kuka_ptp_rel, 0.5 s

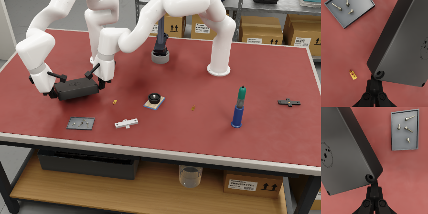R joints 27 21 -46 118 28 60 -126, 511 -424 858, -11 20 -97, 99 4 -11, 0. L joints 46 36 15 96 -13 37 35, 395 -223 848, 11 -19 -98, -53 -84 10, 0. Camera 1718 254 1869, -76 -11 -64, -15 99 0

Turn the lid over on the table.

R: PTP_REL {A1 -1.67, A2 6.67, A3 4.08, A4 -14.23, A5 2.22, A6 7.25, A7 5.76}
L: PTP_REL {A1 -7.24, A2 -1.10, A3 1.09, A4 -2.68, A5 2.84, A6 3.82, A7 -8.78}
L: GRIP(0.4)
